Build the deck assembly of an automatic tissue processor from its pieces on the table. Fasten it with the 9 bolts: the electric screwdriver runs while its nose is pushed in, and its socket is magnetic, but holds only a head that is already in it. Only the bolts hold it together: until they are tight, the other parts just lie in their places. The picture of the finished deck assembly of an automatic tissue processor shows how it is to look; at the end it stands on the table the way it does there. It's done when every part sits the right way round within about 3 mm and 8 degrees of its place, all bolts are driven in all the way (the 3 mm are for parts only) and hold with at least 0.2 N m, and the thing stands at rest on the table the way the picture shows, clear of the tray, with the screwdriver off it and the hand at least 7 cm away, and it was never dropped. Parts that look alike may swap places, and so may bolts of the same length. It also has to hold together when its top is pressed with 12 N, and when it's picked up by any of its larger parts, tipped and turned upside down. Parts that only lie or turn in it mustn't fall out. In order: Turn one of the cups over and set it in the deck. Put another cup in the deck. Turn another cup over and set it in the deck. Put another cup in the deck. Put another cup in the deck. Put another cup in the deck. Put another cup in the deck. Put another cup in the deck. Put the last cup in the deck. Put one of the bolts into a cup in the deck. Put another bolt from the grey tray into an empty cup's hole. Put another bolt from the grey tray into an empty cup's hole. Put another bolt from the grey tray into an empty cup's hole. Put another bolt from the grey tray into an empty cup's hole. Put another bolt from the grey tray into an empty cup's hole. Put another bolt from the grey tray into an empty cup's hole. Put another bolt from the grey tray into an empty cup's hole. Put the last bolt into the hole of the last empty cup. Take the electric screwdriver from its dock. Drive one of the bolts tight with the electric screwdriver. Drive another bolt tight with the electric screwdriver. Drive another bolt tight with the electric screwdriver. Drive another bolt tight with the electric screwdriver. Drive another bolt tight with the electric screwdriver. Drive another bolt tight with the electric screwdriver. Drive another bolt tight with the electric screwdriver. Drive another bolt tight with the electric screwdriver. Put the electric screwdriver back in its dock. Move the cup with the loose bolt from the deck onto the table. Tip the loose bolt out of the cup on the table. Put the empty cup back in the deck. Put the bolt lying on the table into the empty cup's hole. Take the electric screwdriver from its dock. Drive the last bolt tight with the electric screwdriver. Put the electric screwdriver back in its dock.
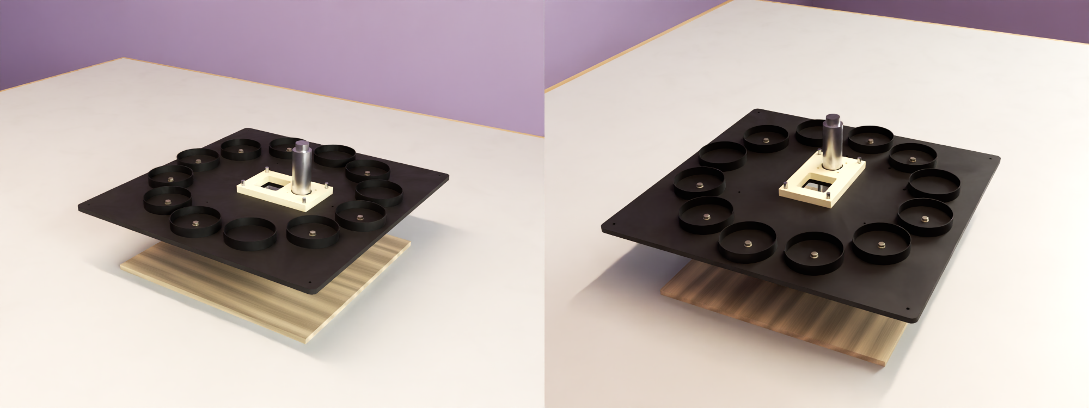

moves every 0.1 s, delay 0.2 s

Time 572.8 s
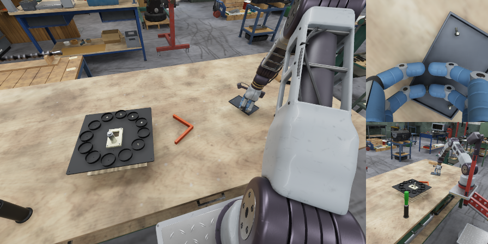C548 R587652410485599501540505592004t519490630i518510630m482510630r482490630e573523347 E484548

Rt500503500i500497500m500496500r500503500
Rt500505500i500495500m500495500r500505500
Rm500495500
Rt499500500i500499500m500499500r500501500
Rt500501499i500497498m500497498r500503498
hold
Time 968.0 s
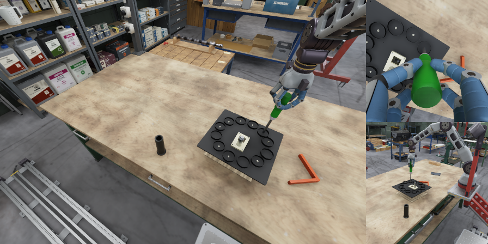C548 R598602364505600501600495494011t521486644i518513645m482504641r482495642e571492287 E530548

R500501500
hold
hold
hold
R500500500
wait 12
R500498500
hold
R500498501
hold
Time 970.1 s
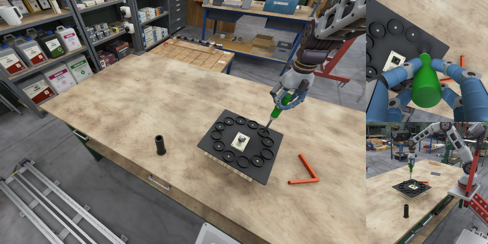C548 R598602364505600500600495494011t521486644i518513645m482504641r482495642e571492287 E530548

hold
R500500500
R500501500
R500501500
R500501500
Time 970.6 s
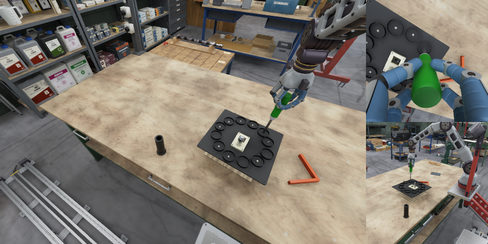C548 R598602365505600501600495494011t521486644i518513645m482504641r482495642e571492287 E530548

hold
hold
hold
R500500500
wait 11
R500498500
hold
R499498500
R499499499
R499499499
hold
R500500500
R500501500
R500501500
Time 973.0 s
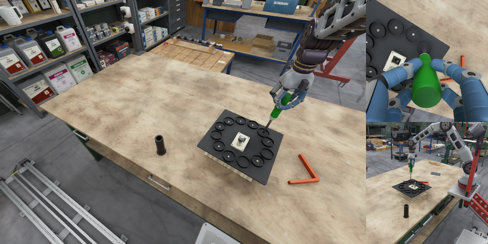C548 R598602364505600501600495494011t521486644i518513645m482504641r482495642e571491286 E530548

R500501500
hold
R500500500
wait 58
R500502500
R500503500
hold
R500503500
